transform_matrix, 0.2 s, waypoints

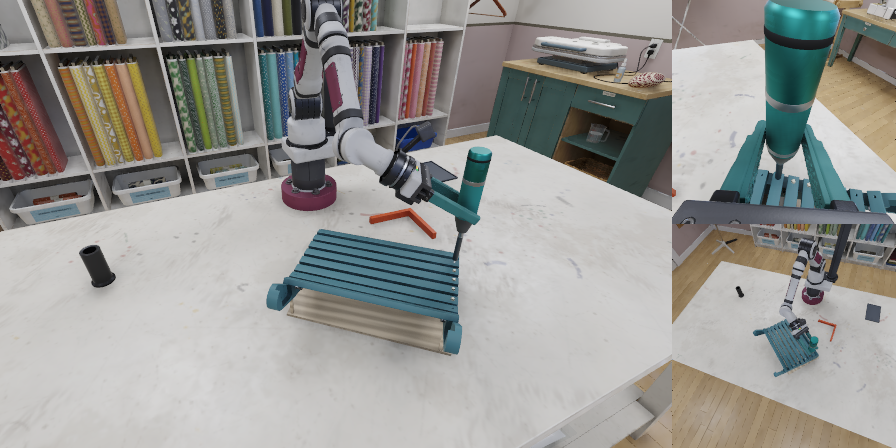R 523 118 218, 49 75 -46, 84 -55 0, 38. Camera 926 -336 564, -75 35 -56, 42 91 0
matrix: 0.254 0.836 0.486 0.523 0.379 -0.548 0.745 0.118 0.890 -0.005 -0.457 0.218; gripper: 0.038

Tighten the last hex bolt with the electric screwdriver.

matrix: 0.256 0.836 0.485 0.523 0.381 -0.548 0.744 0.117 0.888 -0.006 -0.459 0.218; gripper: 0.000
